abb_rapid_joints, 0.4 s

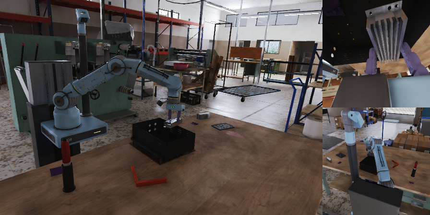R joints -32 52 11 62 -46 84 -73, 600 360 175, 10 -20 -98, 99 11 8, 46. Torso joints 481. Base. Camera 1324 -481 559, -66 70 -28, 72 70 4
MoveAbsJ [-32.3,51.9,10.9,61.7,-46.5,84.0,-72.9], vmax, fine, tool0;
g_MoveTo 45.6;
Set_torso [481.2];
Set_base [0.0,0.0,0.0];

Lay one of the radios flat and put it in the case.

MoveAbsJ [-29.9,50.2,14.0,66.2,-48.1,74.8,-82.5], vmax, fine, tool0;
g_MoveTo 39.9;
Set_base [0.0,0.2,0.0];
